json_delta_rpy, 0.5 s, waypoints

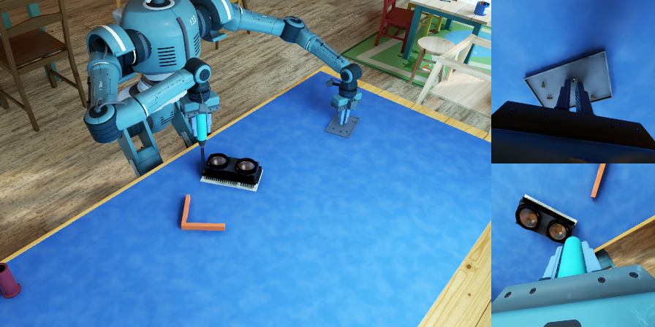R 346 -123 200, 1 0 -100, -36 -93 0, 34. L 509 470 18, 0 0 -100, 28 96 0, 11. Base. Camera 1231 -883 1056, -51 56 -65, 73 68 2

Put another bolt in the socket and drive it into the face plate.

{"right": {"position": {"x": 0.2, "y": 0.0, "z": 0.9}, "grip": 0.00}, "left": {"position": {"x": -0.3, "y": -0.2, "z": -3.0}}, "base": {"forward": 0.0, "left": -0.2, "turn_left": 0.0}}
